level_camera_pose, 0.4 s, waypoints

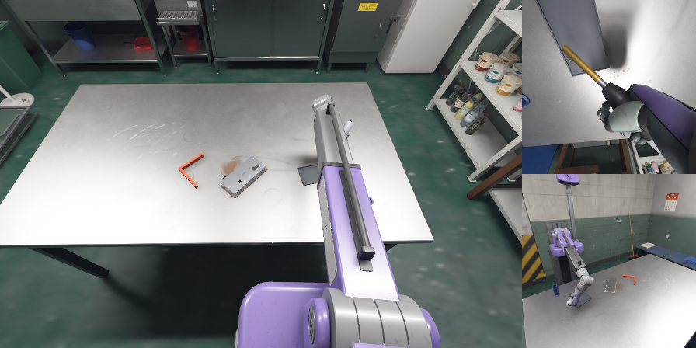R 375 787 674, 78 30 -55, -9 92 38, 0, tips 36 65 102, 19 31 74, 5 29 74, -8 26 69, -20 27 69. Base. Head 1 55. Camera 894, 0 82 57, 100 0 0
R594697419578530445491592538000t500500500i500500500m500500500r500500500l500500500 B500500500 E500500

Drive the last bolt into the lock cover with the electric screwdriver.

R599699417585522451491596527000t497505498i501499490r500502482l502500484
